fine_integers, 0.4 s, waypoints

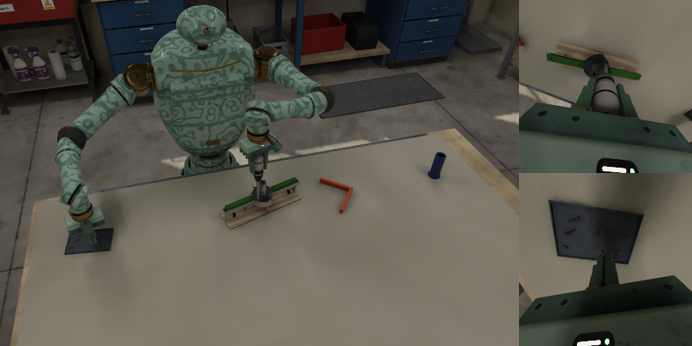R 517 -477 40, 0 -1 -100, -21 98 -1, 2. L 504 95 214, 1 0 -100, 26 -97 0, 36. Base. Camera 1556 -194 1159, -72 20 -66, 27 96 0
51695,-47727,3995,-3352,31221,-120,155,50371,9469,21419,31133,4094,113,3605,0,0,0

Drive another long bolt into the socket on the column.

51751,-47843,4605,-3359,31243,-101,0,50432,9460,20965,31118,4062,134,2632,1,-4,0
